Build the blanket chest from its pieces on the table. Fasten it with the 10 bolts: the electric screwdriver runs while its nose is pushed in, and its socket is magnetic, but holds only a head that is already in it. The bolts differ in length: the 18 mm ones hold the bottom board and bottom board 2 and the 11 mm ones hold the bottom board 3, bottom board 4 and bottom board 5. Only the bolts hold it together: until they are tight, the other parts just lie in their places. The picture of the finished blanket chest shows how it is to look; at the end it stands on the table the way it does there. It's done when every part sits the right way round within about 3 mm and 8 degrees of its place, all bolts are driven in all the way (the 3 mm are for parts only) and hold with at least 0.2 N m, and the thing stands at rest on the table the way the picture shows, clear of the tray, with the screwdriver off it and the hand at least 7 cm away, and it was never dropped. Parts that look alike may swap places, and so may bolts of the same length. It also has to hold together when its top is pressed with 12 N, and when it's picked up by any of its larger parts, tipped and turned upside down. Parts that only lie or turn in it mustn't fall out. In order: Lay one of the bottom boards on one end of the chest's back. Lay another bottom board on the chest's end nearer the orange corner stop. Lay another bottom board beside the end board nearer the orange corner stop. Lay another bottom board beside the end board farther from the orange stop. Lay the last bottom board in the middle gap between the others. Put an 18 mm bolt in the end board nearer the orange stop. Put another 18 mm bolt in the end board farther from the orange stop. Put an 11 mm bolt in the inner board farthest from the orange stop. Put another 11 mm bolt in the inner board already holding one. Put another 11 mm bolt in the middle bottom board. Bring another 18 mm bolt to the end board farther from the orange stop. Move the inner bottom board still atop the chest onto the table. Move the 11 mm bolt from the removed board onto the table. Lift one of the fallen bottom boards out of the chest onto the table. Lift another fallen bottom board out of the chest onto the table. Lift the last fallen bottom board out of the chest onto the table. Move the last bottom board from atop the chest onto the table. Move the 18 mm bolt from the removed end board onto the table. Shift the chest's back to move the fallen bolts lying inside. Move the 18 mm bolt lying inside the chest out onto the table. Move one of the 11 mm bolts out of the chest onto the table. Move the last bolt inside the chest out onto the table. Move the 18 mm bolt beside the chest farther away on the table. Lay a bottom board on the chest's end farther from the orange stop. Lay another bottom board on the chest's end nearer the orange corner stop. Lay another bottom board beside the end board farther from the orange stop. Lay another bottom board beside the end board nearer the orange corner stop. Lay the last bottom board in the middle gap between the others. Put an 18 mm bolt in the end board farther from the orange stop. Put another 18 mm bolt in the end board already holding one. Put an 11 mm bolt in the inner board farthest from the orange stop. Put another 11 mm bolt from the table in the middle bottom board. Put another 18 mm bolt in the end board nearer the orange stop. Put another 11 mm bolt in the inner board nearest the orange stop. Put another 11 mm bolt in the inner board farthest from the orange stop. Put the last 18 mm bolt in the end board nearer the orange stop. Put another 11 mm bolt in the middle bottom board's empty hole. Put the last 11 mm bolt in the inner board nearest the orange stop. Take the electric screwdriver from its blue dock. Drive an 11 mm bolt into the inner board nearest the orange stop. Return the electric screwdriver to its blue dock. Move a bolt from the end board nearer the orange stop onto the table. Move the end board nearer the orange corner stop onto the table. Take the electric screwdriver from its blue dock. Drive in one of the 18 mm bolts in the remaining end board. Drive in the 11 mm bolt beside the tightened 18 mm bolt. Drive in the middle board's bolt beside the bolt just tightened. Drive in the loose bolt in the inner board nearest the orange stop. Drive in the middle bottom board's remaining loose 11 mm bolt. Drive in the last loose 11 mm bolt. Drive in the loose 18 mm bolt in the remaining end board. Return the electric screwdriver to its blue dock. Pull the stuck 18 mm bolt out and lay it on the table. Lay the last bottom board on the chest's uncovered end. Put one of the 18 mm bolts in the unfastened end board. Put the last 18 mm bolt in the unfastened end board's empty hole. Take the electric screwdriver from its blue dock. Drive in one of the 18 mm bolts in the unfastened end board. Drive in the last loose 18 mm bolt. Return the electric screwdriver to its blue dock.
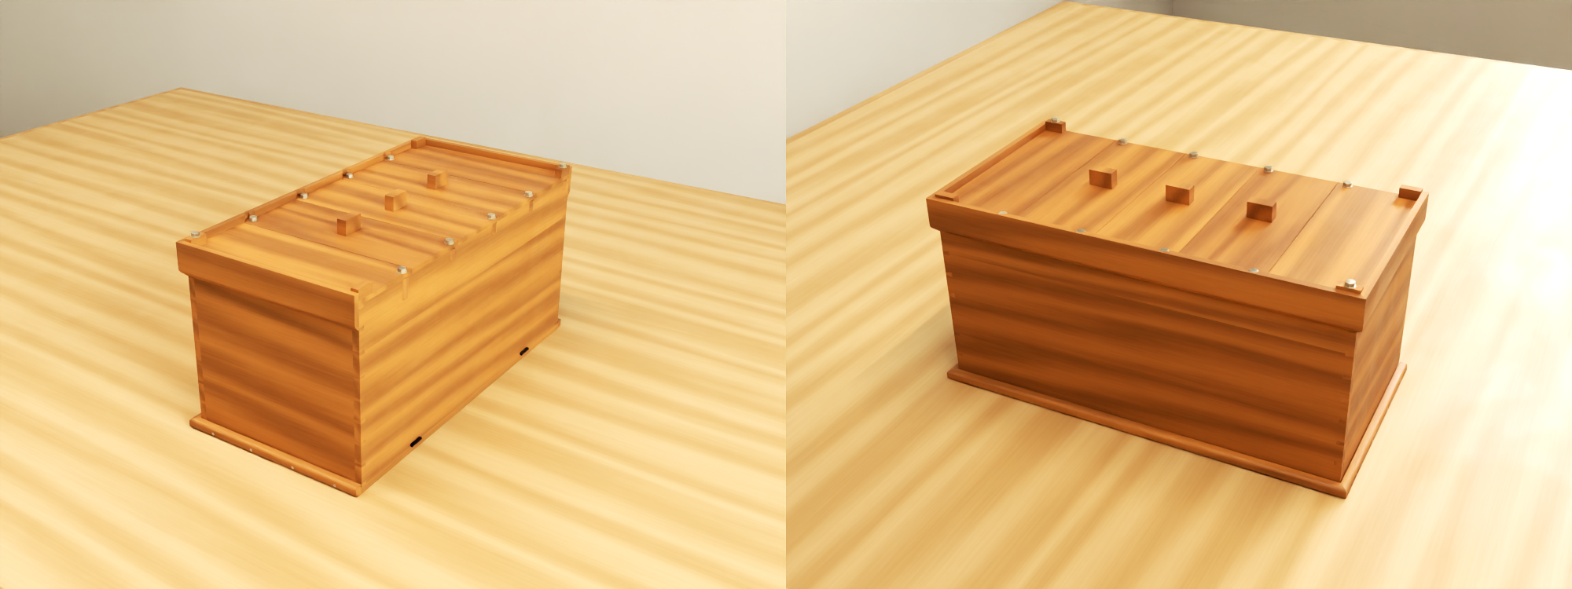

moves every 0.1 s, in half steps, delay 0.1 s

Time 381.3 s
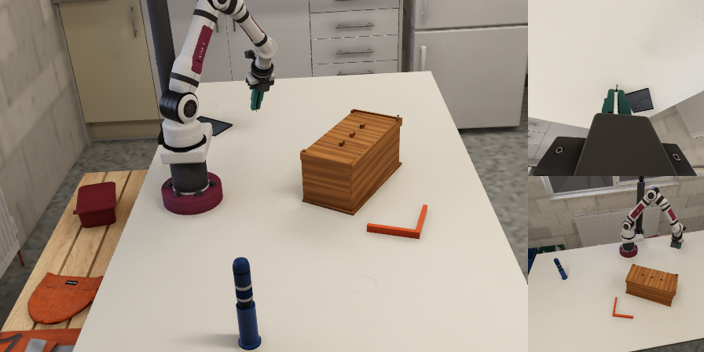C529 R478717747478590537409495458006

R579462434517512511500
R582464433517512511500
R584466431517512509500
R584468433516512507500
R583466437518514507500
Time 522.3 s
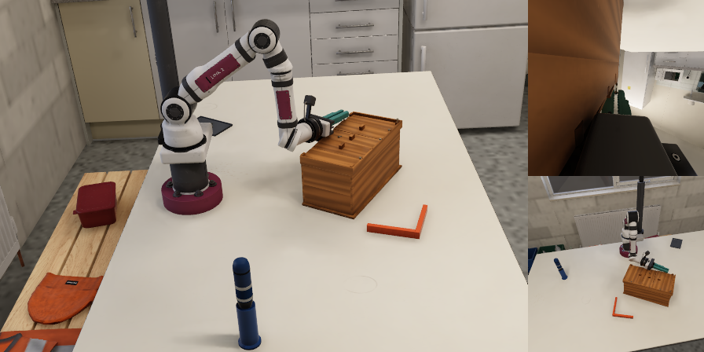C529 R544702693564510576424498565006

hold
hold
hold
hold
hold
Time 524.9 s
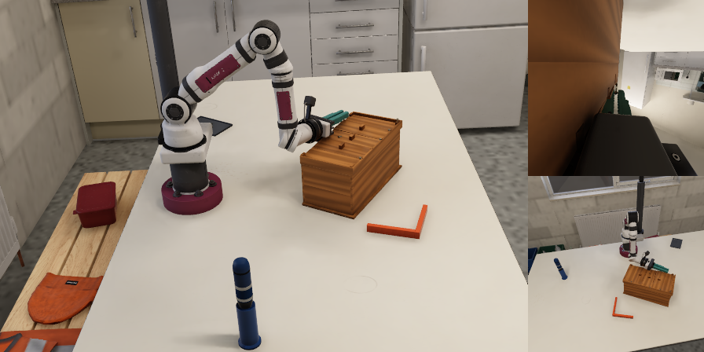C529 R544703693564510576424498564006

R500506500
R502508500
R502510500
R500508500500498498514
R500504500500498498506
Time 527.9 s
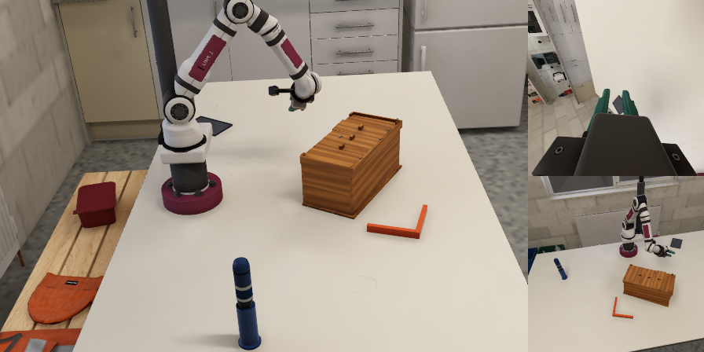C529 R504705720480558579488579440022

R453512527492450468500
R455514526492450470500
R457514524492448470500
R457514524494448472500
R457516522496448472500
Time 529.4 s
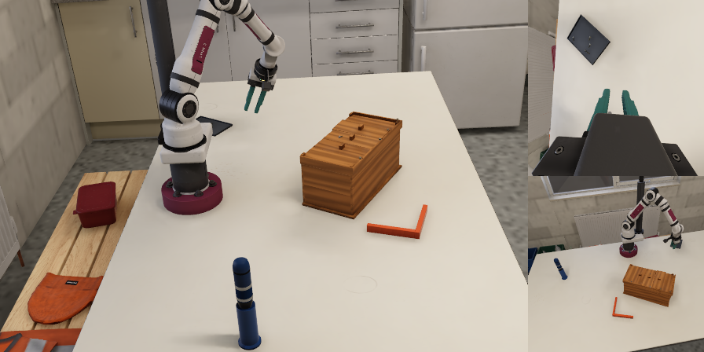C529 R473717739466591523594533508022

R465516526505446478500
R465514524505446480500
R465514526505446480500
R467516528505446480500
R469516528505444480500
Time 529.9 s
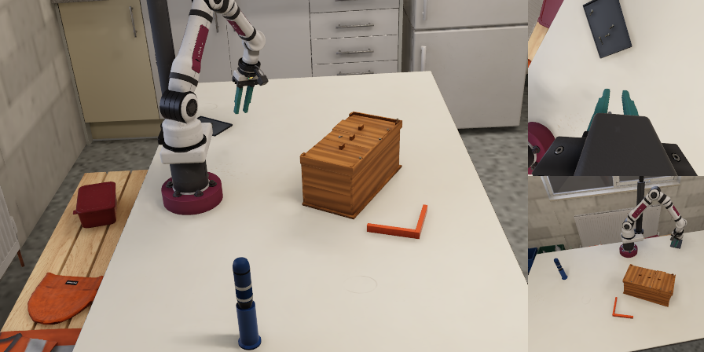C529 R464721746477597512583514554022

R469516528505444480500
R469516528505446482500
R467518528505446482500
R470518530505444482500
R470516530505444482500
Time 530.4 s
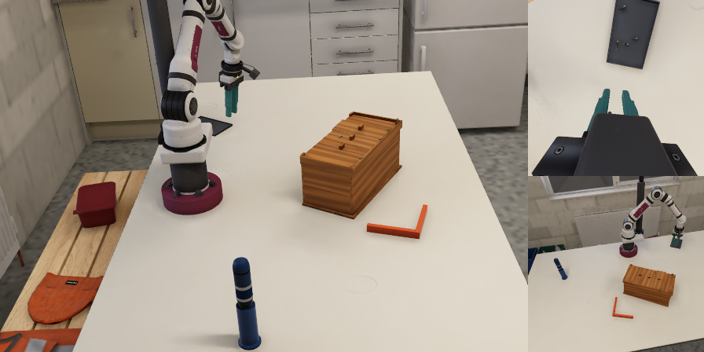C529 R456726754490599506547499588022

R471516528505444482500
R471518528505444482500
R471520528503444484500
R471520526503444484500
R471520524505444484500
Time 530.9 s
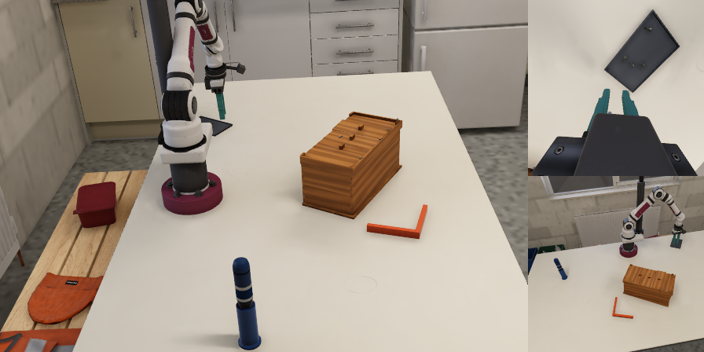C529 R449730762503600508496492600022

R473520523505444484500
R475518523503444484500
R477518523503444484500
R477518521503446484500
R481516519501450486500
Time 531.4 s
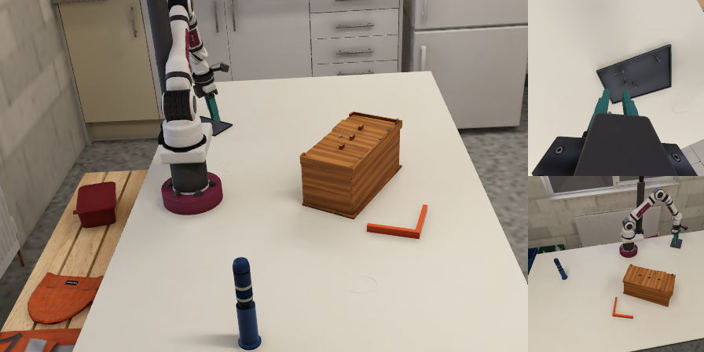C529 R442735768513598515447494584022

R485514517501460490500
R491510513502472492500
R494506504500484496500
hold
R500500500500498500500
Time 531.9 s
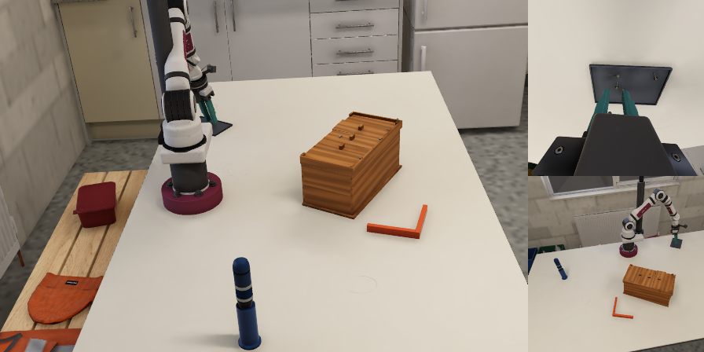C529 R438738772516597520422500563022

hold
hold
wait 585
R500498500500502500500
R500492500502506500500
R504486498502514502500
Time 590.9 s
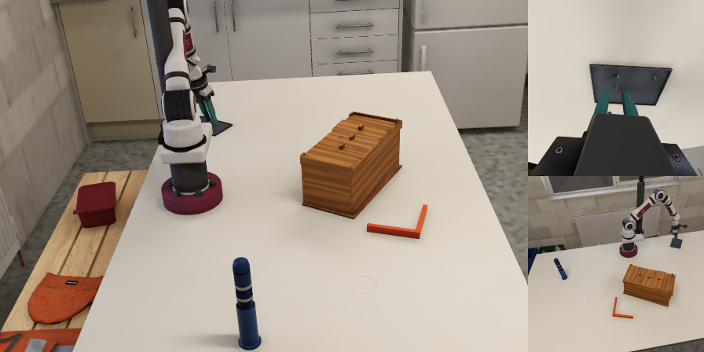C529 R438738772517597520423500563022

R512484493502526506500
R517486489504540508500
R519488487505550510500
R523488485507556510500
R525488485507560510500
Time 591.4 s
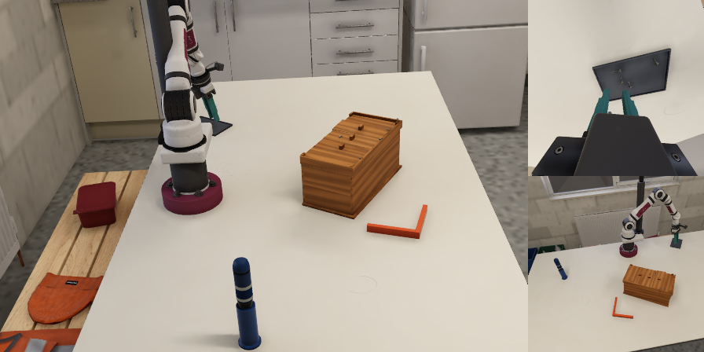C529 R442735769516597518447493584022

R527488482507560510500
R529486480505560510500
R531484478505560510500
R533484476506560508500
R533484476506560508500
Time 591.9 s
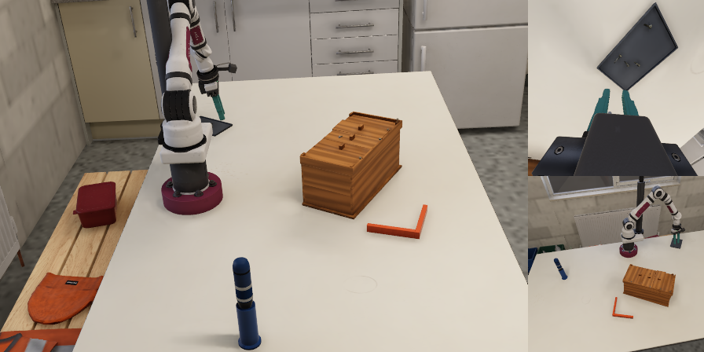C529 R449731764516598515499485599022

R535486478504560508500
R537484478504560508500
R539480474506560508500
R539478472506560508500
R538478470506560506500
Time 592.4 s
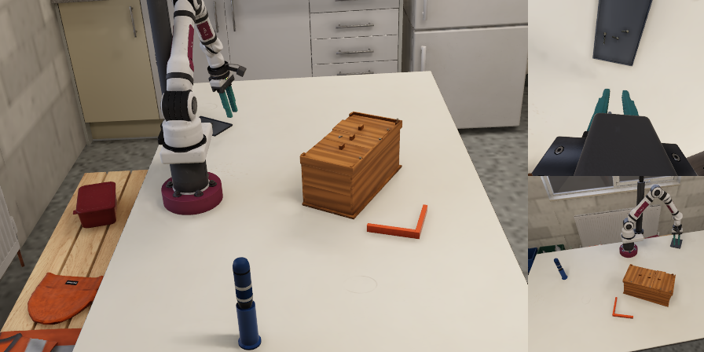C529 R459726757516598512552481583022

R540478470504560506500
R542478470504560506500
R544476470504560506500
R546476469506560506500
R546474469506560506500
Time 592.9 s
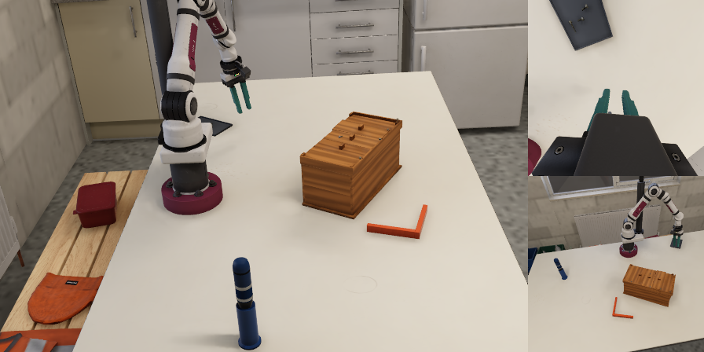C529 R470720749515598509589483543022

R548474469504560506500
R548474469504560506500
R549476471504560504500
R549476471504560504500
R549478471504560504500
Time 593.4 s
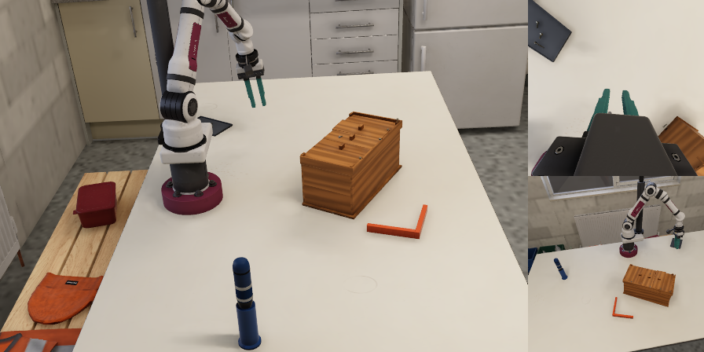C529 R482714741514599506599487489022

R547478471504560504500
R546478469504560504500
R548478469504560504500
R546478467504562502500
R546480467504560502500
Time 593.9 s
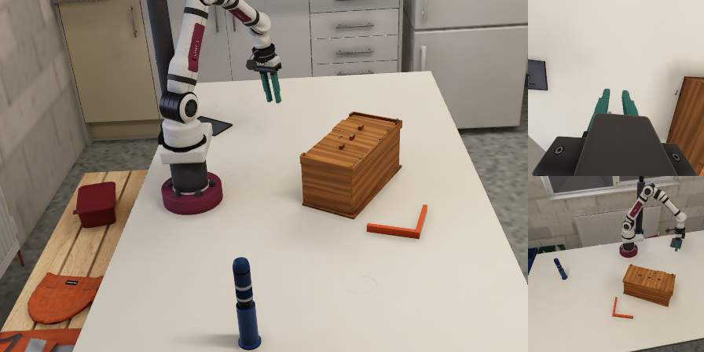C529 R494708733511599504579493438022

R550480467504560502500
R550482465504560504500
R550482467504562504500
R548484467504560502500
R548486469504560502500
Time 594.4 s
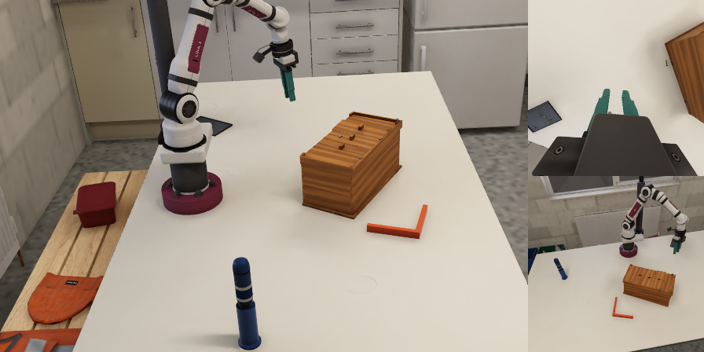C529 R508702724510600502529499404022

R546486469502560502500
R544486468502560502500
R544484468504560502500
R544484470504562502500
R547486471502562502500
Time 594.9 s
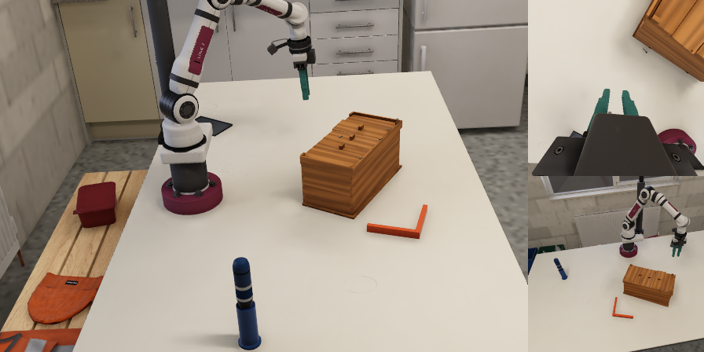C529 R518699717508600502480503402022

R545488474502560502500
R543490474502560500500
R543492474502560500500
R541494474502560502500
R537496476502560502500
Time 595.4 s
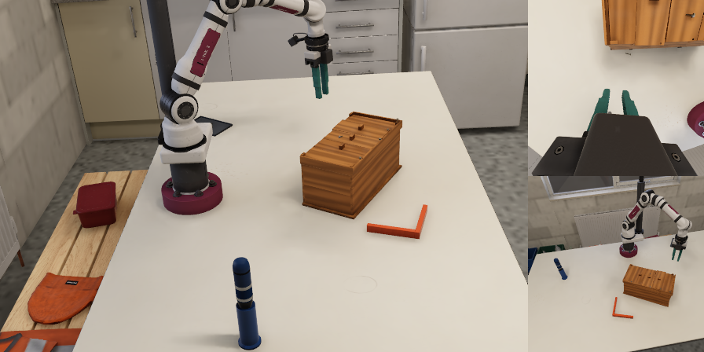C529 R530696710505600500431504428022

R535498476502560500500
R535498478502560500500
R533500478502562502500
R531504478502562502500
R529508478502560500500
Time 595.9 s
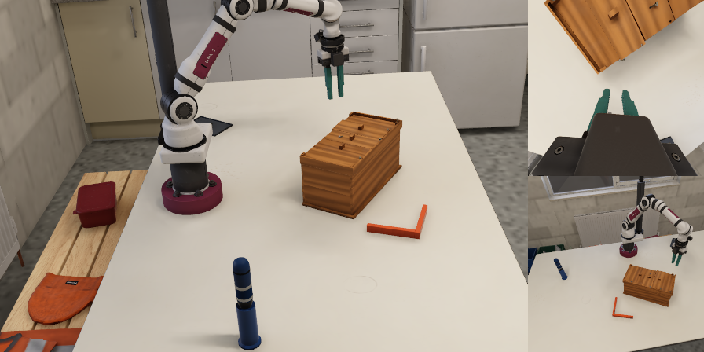C529 R539696704503600500403503475022

R527508479502560500500
R525510483502560500500
R525512485500560502500
R521514487500558502500
R517514489500552500500
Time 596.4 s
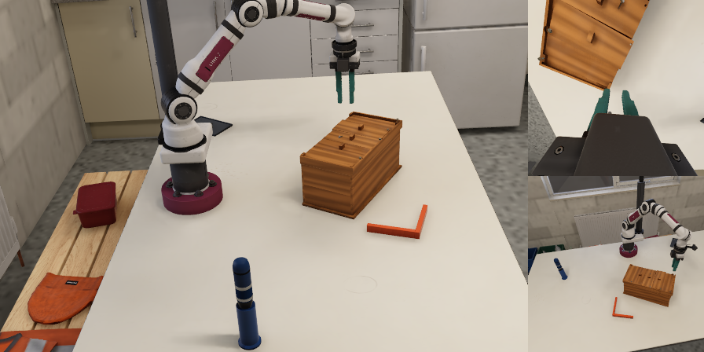C529 R546698700501600500404501529022

R512512491500540500500
R508510496500526500500
R504506498500514500500
R502504500500506500500
hold
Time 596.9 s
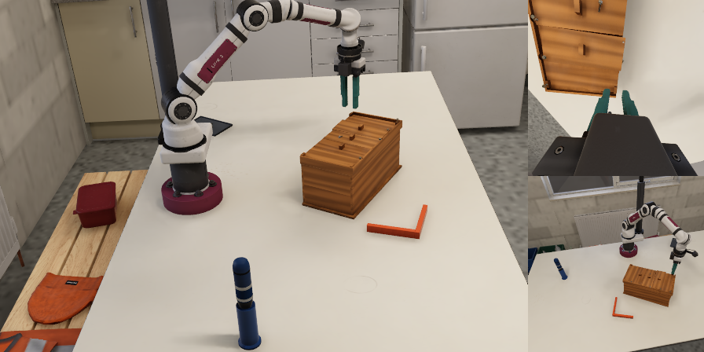C529 R549701698500600500416500554022

R500500500
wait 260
R500500500500500500496
R500504500
R500508500
R500516500
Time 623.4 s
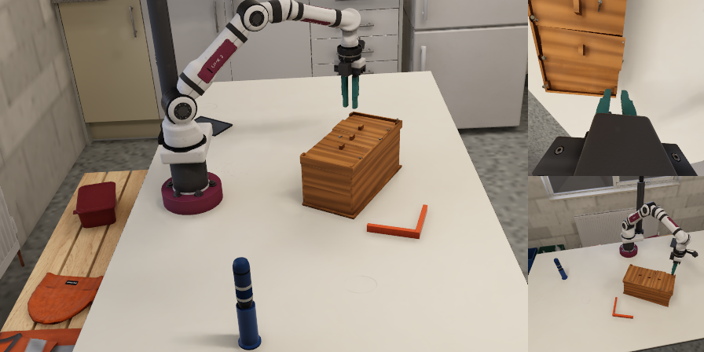C529 R549701698500600500416500554018

R500522502
R500526502
R500524500
R500518500
R502510500
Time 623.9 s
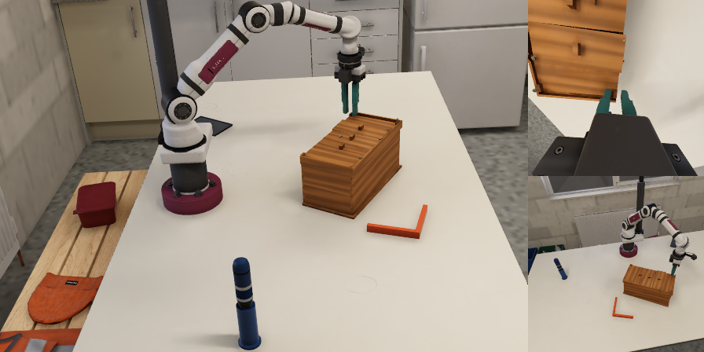C529 R549707698500600500416500554018

R502506500
hold
R500502500500500500482
hold
hold
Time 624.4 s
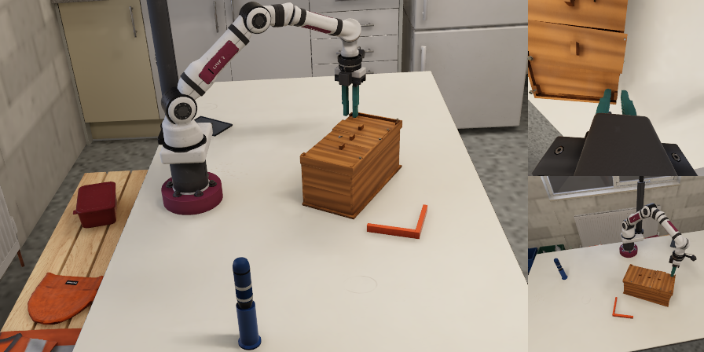C529 R549708698500600500416500554016

hold
hold
hold
hold
hold
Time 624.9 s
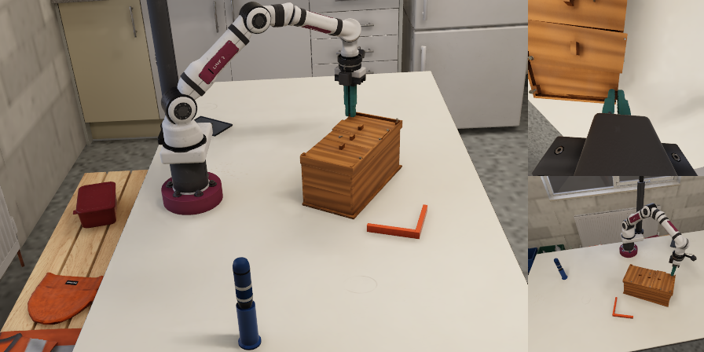C529 R549708698500600500416500554005

hold
hold
hold
hold
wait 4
R500500498500500498500
